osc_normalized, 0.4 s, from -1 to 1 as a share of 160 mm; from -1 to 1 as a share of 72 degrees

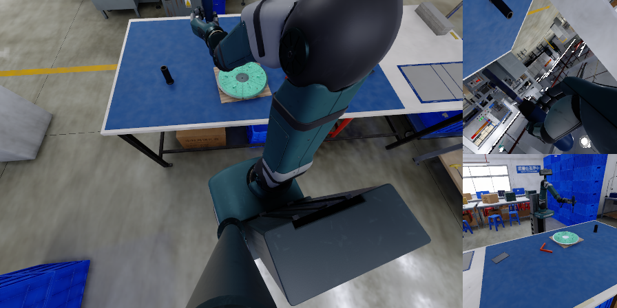R 637 16 398, 85 -53 3, 53 85 -1, 22, tips 16 30 123, 21 67 125, 5 67 124. Base. Camera -7 155 725, 34 -12 -93, -33 -95 0

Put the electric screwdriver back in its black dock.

[-0.006, 0.141, 0.000, 0.000, 0.001, 0.032, 0.84, 0.000, 0.000, 0.000, 0.000, 0.000, 0.000, 0.000, 0.000, 0.000, -0.002, 0.000, -0.115]
